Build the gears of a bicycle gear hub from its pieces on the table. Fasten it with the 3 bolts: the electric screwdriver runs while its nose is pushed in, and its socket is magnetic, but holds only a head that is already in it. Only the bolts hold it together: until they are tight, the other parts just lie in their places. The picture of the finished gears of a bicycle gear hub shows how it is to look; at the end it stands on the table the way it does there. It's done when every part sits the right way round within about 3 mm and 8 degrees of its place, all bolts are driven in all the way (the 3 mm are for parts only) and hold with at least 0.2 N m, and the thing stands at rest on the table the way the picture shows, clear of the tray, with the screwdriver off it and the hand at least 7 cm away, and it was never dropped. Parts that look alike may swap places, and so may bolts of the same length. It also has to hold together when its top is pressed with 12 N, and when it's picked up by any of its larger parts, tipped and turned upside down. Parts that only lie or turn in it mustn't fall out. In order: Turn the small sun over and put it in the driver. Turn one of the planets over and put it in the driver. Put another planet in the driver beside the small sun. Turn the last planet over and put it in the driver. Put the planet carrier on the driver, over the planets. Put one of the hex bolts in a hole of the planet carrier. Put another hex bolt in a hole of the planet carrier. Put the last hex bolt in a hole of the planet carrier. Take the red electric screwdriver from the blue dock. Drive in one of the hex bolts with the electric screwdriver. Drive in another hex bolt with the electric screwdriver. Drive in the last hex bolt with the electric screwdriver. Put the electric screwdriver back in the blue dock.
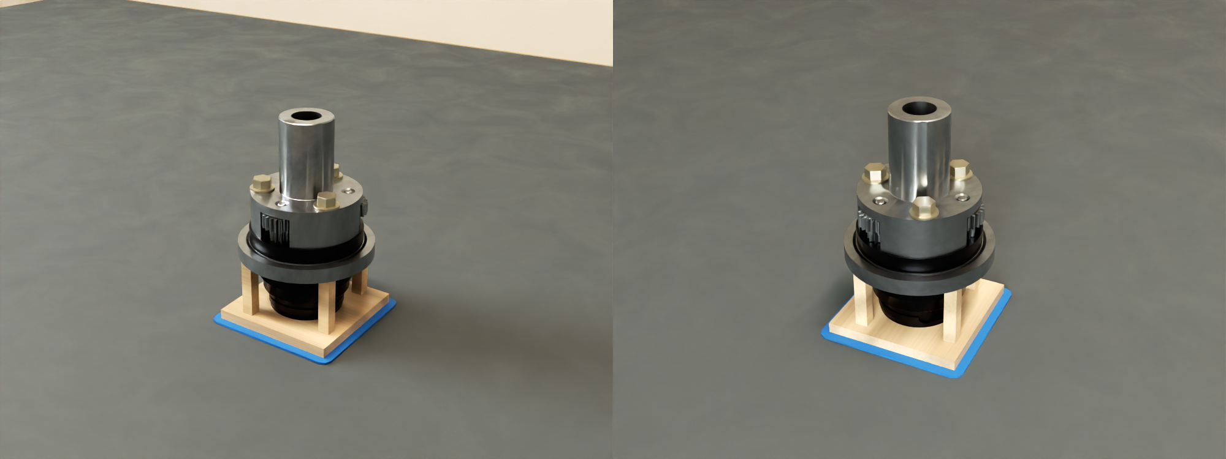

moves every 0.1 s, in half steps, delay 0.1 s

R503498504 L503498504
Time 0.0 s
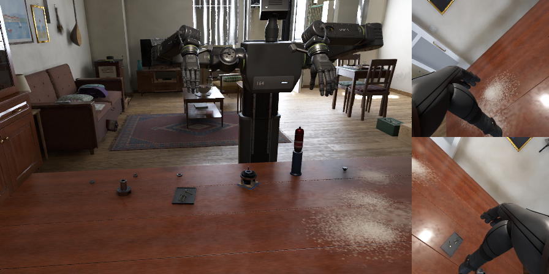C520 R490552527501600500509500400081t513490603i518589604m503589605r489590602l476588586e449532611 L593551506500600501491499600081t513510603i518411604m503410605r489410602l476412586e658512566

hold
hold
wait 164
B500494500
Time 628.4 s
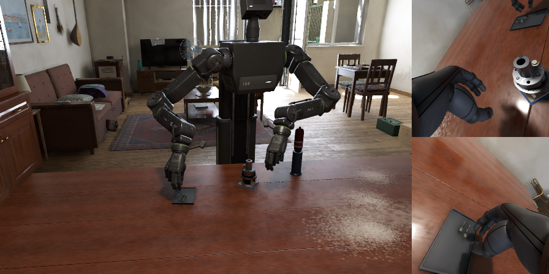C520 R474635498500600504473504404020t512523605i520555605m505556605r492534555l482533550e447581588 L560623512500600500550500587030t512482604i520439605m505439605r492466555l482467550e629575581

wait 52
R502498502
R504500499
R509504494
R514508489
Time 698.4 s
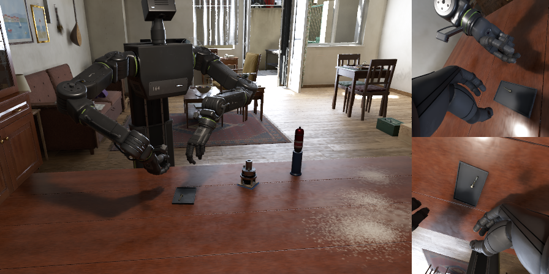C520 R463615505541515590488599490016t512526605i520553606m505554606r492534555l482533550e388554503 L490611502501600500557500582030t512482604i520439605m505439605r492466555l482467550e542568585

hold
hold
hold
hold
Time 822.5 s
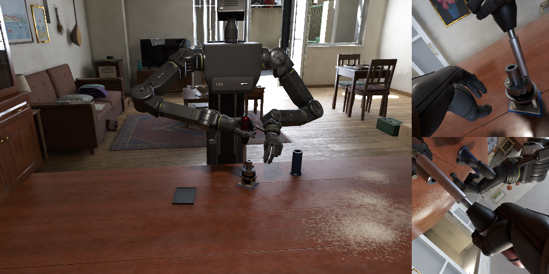C520 R542594515551505414585510551000t513534601i517539604m504534601r489538602l477541592e433569567 L558625530476591468489530595020t513477604i520444606m505445605r492466555l482467550e625598615

Rl500499499
R499498504e501492496
R499500504l500499500
R499502504l499500500
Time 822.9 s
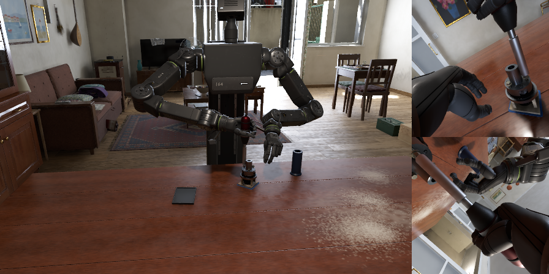C520 R542594516551504414585510551000t513534601i517539604m504534601r489538602l477540591e433569567 L558625530476591468489530595020t513477604i520444606m505445605r492466555l482467550e625598615

R501504504
R500504502l501499500
R500504502
R500504502
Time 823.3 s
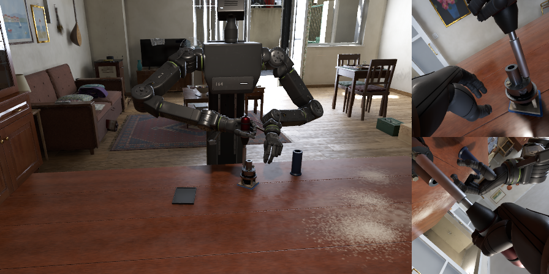C520 R542595516551505414585510551000t513534601i517539604m504534601r489538602l476541592e433569567 L558625530476591468489530595020t513477604i520444606m505445605r492466555l482467550e625598615

Rl501498499
R500504502
R500504502500502500500
R500504502l501500500
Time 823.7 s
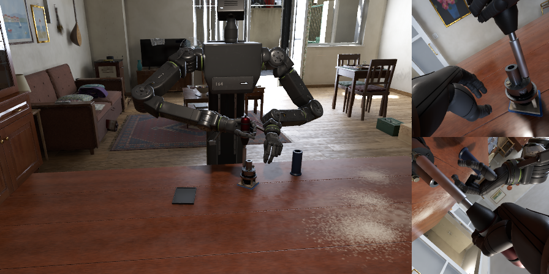C520 R542595516551505414585510551000t513534601i517539604m504534601r489538602l476540592e433570567 L558625530476591468489530595020t513477604i520444606m505445605r492466555l482467550e625598615

R500504502
R501504504
hold
R498504502
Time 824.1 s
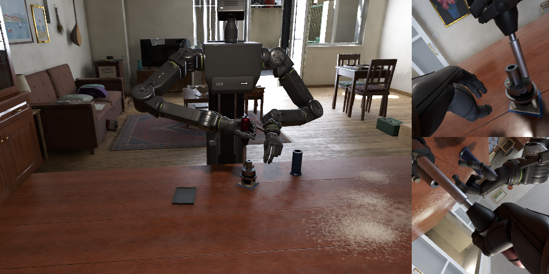C520 R542596516550505414586510550000t513534601i517539604m504534601r489538602l476541592e434569567 L558625530476591468489530595020t513477604i520444606m505445605r492466555l482467550e625598615

hold
R500500502l500499500
R501502504
hold
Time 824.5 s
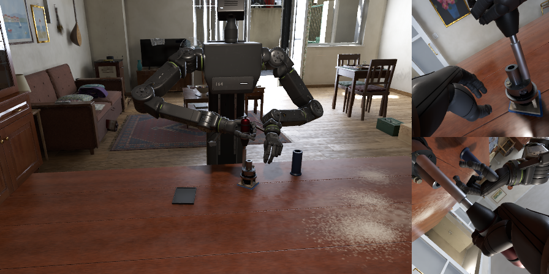C520 R542596516550505414586510550000t513534601i517539604m504534601r489538602l476541592e434570568 L558625530476591468489530595020t513477604i520444606m505445605r492466555l482467550e625598615

R500504502l501498499
Rl502498499
R502504502
R500504502
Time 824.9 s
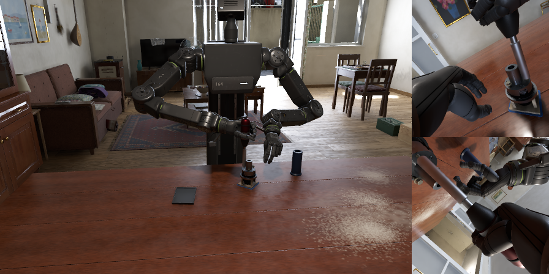C520 R542597515550505414586510550000t513534601i517539604m504534601r489538602l476540592e434571568 L558625530476591468489530595020t513477604i520444606m505445605r492466555l482467550e625598615

R500506502
Rl500499500
hold
R501504504
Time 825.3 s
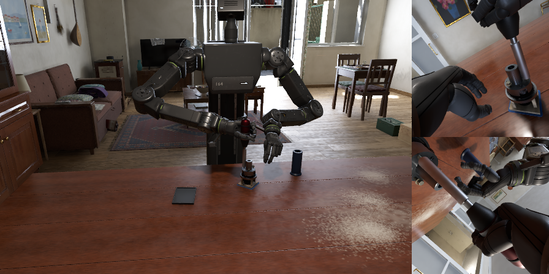C520 R542597515550505414586510550000t513534601i517539604m504534601r489538602l476540592e434571568 L558625530476591468489530595020t513477604i520444606m505445605r492466555l482467550e625598615

R501504504l502499499
R501504504
R501504504
R501506504l500501500
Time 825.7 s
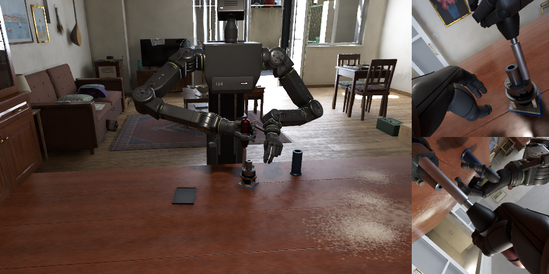C520 R542598515550506414586510550000t513534601i517539604m504534601r489538602l477540591e434572568 L558625530476591468489530595020t513477604i520444606m505445605r492466555l482467550e625598615

hold
R503506506
Ri497474482
R501506504
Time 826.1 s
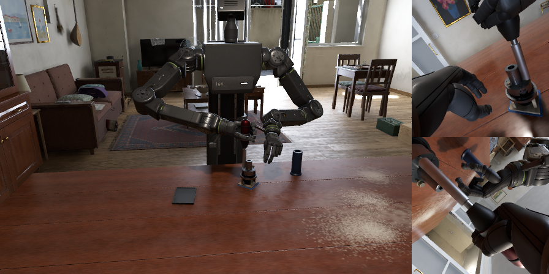C520 R542598515550506414586510550000t513534601i517539604m504534601r489538602l477541591e434573569 L558625530476591468489530595020t513477604i520444606m505445605r492466555l482467550e625598615

hold
R501506504
R501506504i497475483
hold
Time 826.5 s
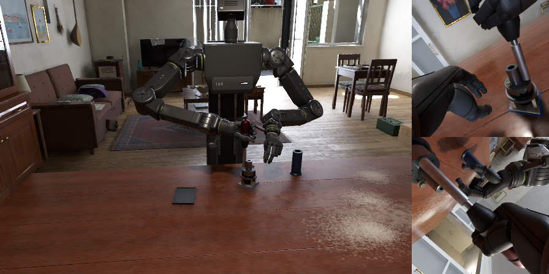C520 R542598515550506414586510550000t513534601i517539604m504534601r489538602l476541591e434573569 L558625530476591468489530595020t513477604i520444606m505445605r492466555l482467550e625598615

R501506504
hold
hold
Rl499500500
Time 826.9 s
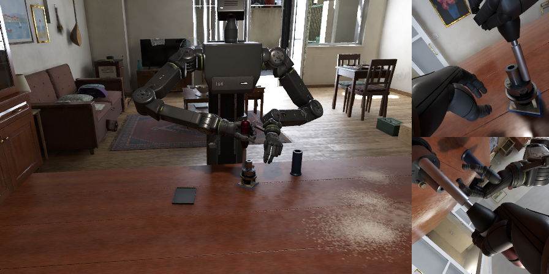C520 R542599515550506414586509550000t513534601i517539604m504534601r489538602l476541591e434573569 L558625530476591468489530595020t513477604i520444606m505445605r492466555l482467550e625598615

hold
hold
Rl501500500
hold
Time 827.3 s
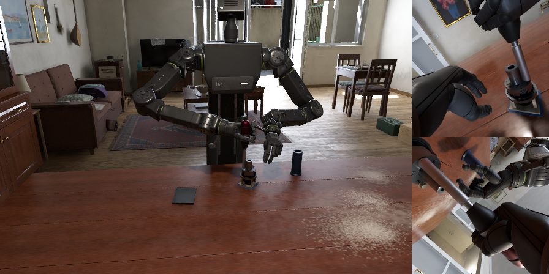C520 R542599515550506414586509550000t513534601i517539604m504534601r489538602l475541592e434574569 L558625530476591468489530595020t513477604i520444606m505445605r492466555l482467550e625598615

hold
Ri497474483
hold
hold
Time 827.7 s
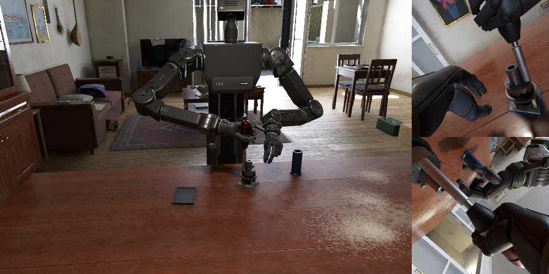C520 R542599515550506414586510550000t513534601i517539604m504534601r489538602l476542592e434574569 L558625530476591468489530595020t513477604i520444606m505445605r492466555l482467550e625598615

hold
hold
L500500500
hold
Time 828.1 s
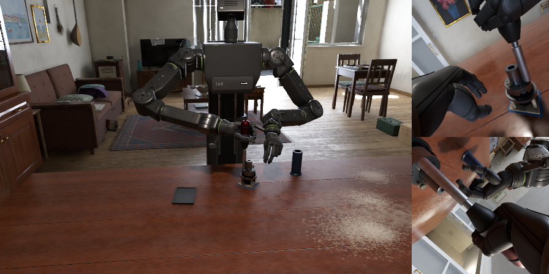C520 R542599516550506414586510551000t514534601i517540604m504534601r489538602l476542592e434574569 L558625530476591468489530595020t513477604i520444606m505445605r492466555l482467550e625598615

R500502502
hold
hold
hold
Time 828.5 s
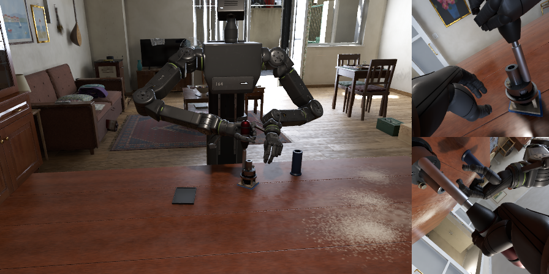C520 R542599515550506414586509550000t514534601i517540604m504534601r489538602l476541592e434574569 L558625530476591468489530595020t513477604i520444606m505445605r492466555l482467550e625598615

hold
hold
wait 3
R501498504
R501496504
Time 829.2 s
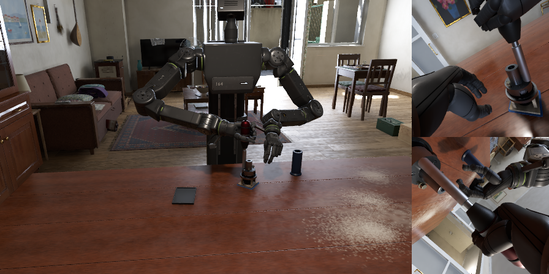C520 R542599515550506414586509550000t514534601i517540604m504534601r489538602l476541592e434574569 L558625530476591468489530595020t513477604i520444606m505445605r492466555l482467550e625598615

R503492504
R503490504
R501490504
R499488504
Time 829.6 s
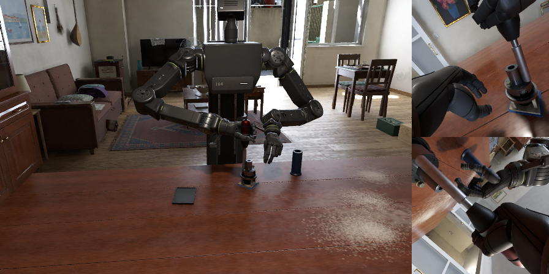C520 R542598516550506414586510550000t514534601i517540604m504534601r489538602l477542592e434572568 L558625530476591468489530595020t513477604i520444606m505445605r492466555l482467550e625598615

R499486504l499500500
R499482504
R500484502
R500484502
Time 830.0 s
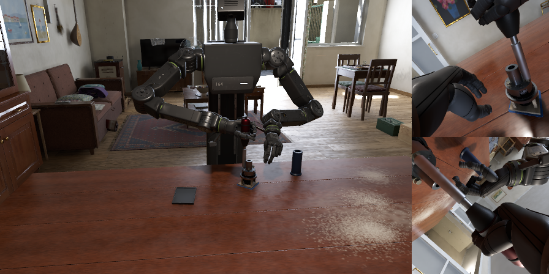C520 R542596516550504414586510550000t514534601i517540604m504534601r489538602l476542592e434571568 L558625530476591468489530595020t513477604i520444606m505445605r492466555l482467550e625598615

R500486502l501500500
R500486502
R500488502
hold
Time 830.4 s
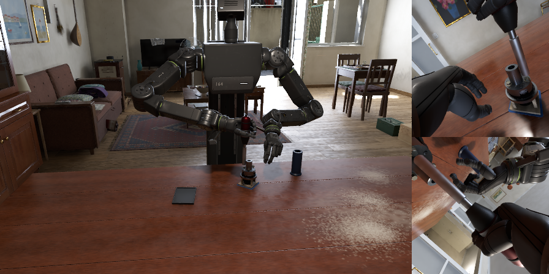C520 R542594516550504414586510550000t514534601i517540604m504534601r489538602l477542592e433568566 L558625530476592468489530595020t513477604i520444606m505445605r492466555l482467550e625598615

R500494502
hold
hold
R500498502l499500500
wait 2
Rl500499500
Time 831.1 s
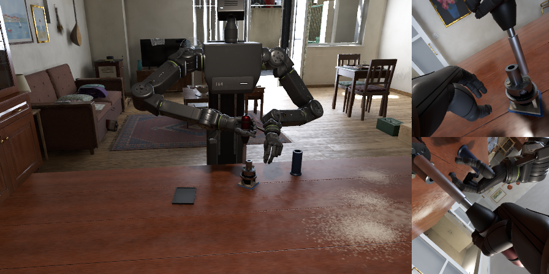C520 R543594516550504414586510550000t514534601i517539604m504534601r489538602l476542592e433567566 L558625530476591468489530595020t513477604i520444606m505445605r492466555l482467550e625598615

hold
R498498502l501499500
R494496501
R491494495
R488492488l500499500
R488492478
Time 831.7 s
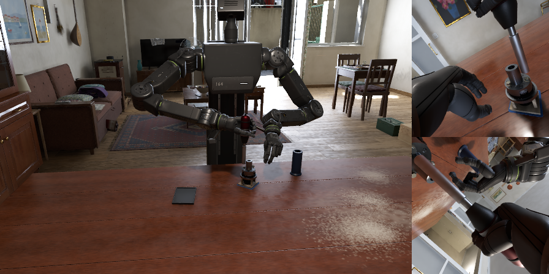C520 R542593515550504414586510550000t514534601i517539604m504534601r489538602l477542592e433567566 L558625530476591468489530595020t513477604i520444606m505445605r492466555l482467550e625598615

R495494468
R502496465t504522490
R510498466
R516500475
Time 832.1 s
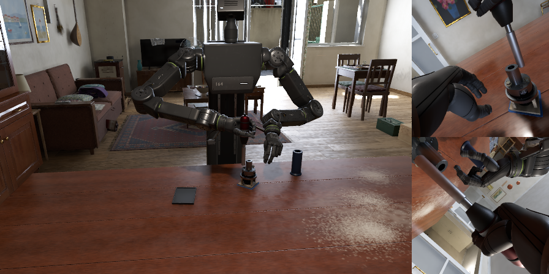C520 R541593510550505414586510551000t514534601i517539604m504534601r489538602l476542592e434571568 L558625530476592468489530595020t513477604i520444606m505445605r492466555l482467550e625598615

R520502484
R519502493
R518502499
R513502504l501498499
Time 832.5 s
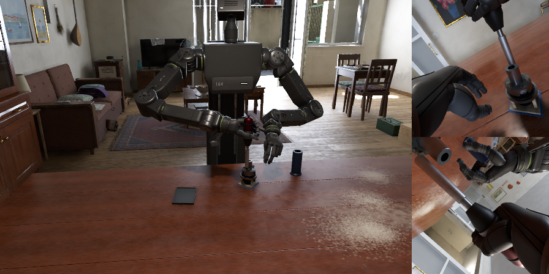C520 R544593507550504414586510550000t514534601i517539604m504534601r489538602l476542592e437574567 L558625530476592468489530595020t513477604i520444606m505445605r492466555l482467550e625598615

R509500505
R505500505l501499500
hold
hold
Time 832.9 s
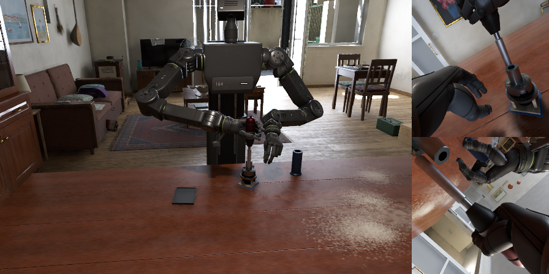C520 R546594507550504414586510550000t514534601i517539604m504534601r489538602l477541592e439573566 L558625530476591468489530595020t513477604i520444606m505445605r492466555l482467550e625598615

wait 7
Rl501498499
hold
hold
Rl499500500
hold
hold
Rl502499500
hold
hold
hold
Rl500499499
hold
hold
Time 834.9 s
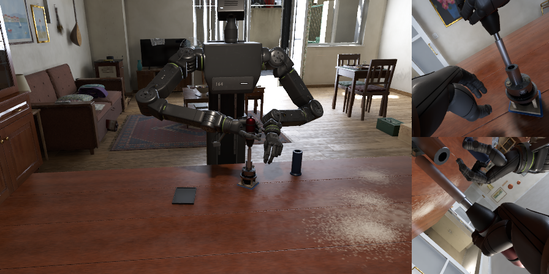C520 R546594508550504414586510550000t514534601i517539604m504534601r489538602l477541592e439573565 L558625530476591468489530595020t513477604i520444606m505445605r492466555l482467550e625598615

hold
hold
Rl500501500
hold
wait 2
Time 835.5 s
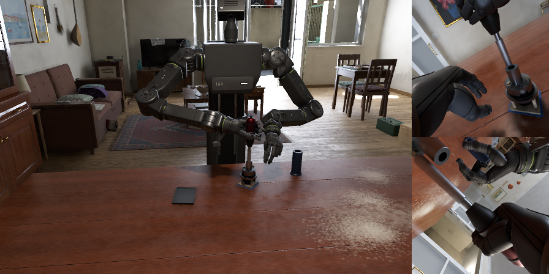C520 R546594508550504414586510550000t513534601i517539604m504534601r489538602l477542592e439573565 L558625530476591468489530595020t513477604i520444606m505445605r492466555l482467550e625598615

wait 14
Rl499500500
hold
hold
hold
Rl501500500
hold
hold
Rl499500500
hold
R501498504
R501498504502500500500l500499500
hold
R501498504502498500500
hold
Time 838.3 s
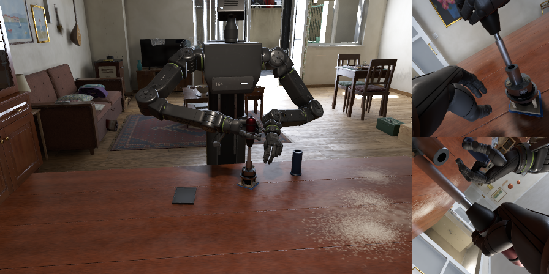C520 R546594508550505414586509550000t513534601i517539604m504534601r489538602l476543592e439573566 L558625530476591468489530595020t513477604i520444606m505445605r492466555l482467550e625598615

hold
hold
hold
R500498502
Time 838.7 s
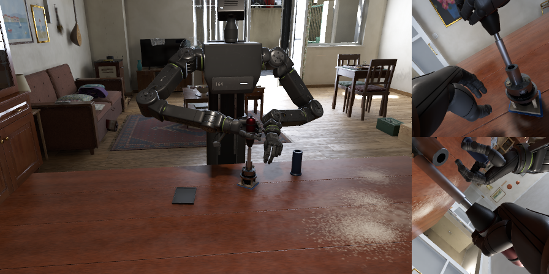C520 R546594508551505414585509551000t513534601i517539604m504534601r489538602l476543592e439574566 L558625530476591468489530595020t513477604i520444606m505445605r492466555l482467550e625598615

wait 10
Rl501499500
hold
hold
Rl500499500
hold
hold
hold
Rl501498499
hold
Rl500499500
Rl499500500
hold
Rl501499500
hold
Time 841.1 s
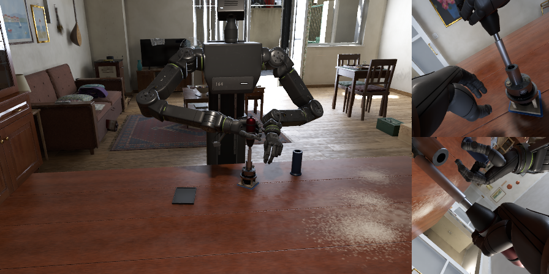C520 R546594508551505414585509551000t513534601i517539604m504534601r489538602l476542592e439574566 L558625530476591468489530595020t513477604i520444606m505445605r492466555l482467550e625598615

hold
Rl501498499
hold
hold
Rl501500500
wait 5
Rl500499500
hold
hold
hold
Rl501498499
hold
hold
Rl501500500
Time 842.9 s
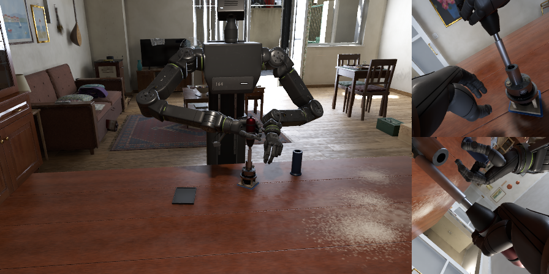C520 R546594508551505414585509551000t513534601i517539604m504534601r489538602l476541592e439574566 L558625530476591468489530595020t513477604i520444606m505445605r492466555l482467550e625598615

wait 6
R500500502
R498502502502500498500
R498504502e508538523
R496504503
R498504502i497474482
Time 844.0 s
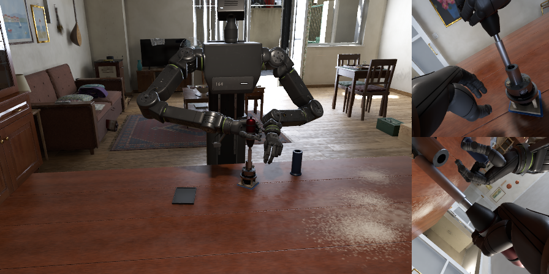C520 R546594508551505414585508551000t513534601i517539604m504534601r489538602l477542592e439577568 L558625530476592468489530595020t513477604i520444606m505445605r492466555l482467550e625598615

R500504502500502500500
R500504502l499500500
R500504502
Rl500499500
